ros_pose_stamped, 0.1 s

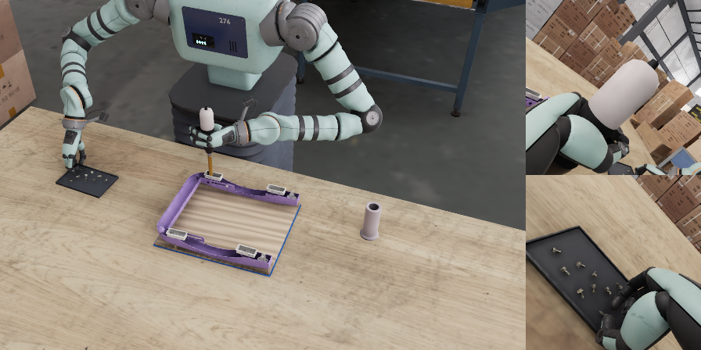R 407 -307 13, -9 5 -100, 100 4 -8, 3, tips 15 29 91, 15 51 91, 6 37 62. L 338 33 191, 1 -100 1, -100 -1 4, 0, tips 13 -31 102, 17 -37 103, 4 -35 101. Base. Camera 1477 688 1132, -71 -28 -64, -37 93 1
right_pose: {position: {x: 0.4066, y: -0.3074, z: 0.0127}, orientation: {x: -0.692, y: -0.721, z: 0.012, w: 0.047}}
right_gripper: {position: 0.0027}
right_thumb: {thumb_x: 0.0146, thumb_y: 0.0286, thumb_z: 0.0906}
right_index: {index_x: 0.0150, index_y: 0.0509, index_z: 0.0915}
right_middle: {middle_x: 0.0056, middle_y: 0.0370, middle_z: 0.0622}
left_pose: {position: {x: 0.3378, y: 0.0329, z: 0.1905}, orientation: {x: 0.508, y: -0.485, z: 0.496, w: 0.511}}
left_gripper: {position: 0.0000}
left_thumb: {thumb_x: 0.0128, thumb_y: -0.0312, thumb_z: 0.1020}
left_index: {index_x: 0.0173, index_y: -0.0367, index_z: 0.1031}
left_middle: {middle_x: 0.0035, middle_y: -0.0355, middle_z: 0.1009}
base: {forward: 0.0000, left: 0.0000, turn_left: 0.000}

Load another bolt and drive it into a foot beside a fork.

right_pose: {position: {x: 0.4081, y: -0.3045, z: 0.0082}, orientation: {x: -0.691, y: -0.721, z: 0.012, w: 0.046}}
right_gripper: {position: 0.0025}
right_thumb: {thumb_x: 0.0146, thumb_y: 0.0288, thumb_z: 0.0907}
right_index: {index_x: 0.0146, index_y: 0.0506, index_z: 0.0918}
right_middle: {middle_x: 0.0055, middle_y: 0.0370, middle_z: 0.0624}
left_pose: {position: {x: 0.3369, y: 0.0386, z: 0.1949}, orientation: {x: 0.508, y: -0.486, z: 0.495, w: 0.511}}
left_thumb: {thumb_x: 0.0197, thumb_y: -0.0485, thumb_z: 0.0949}
left_index: {index_x: 0.0143, index_y: -0.0156, index_z: 0.0891}
left_middle: {middle_x: 0.0037, middle_y: -0.0352, middle_z: 0.1009}
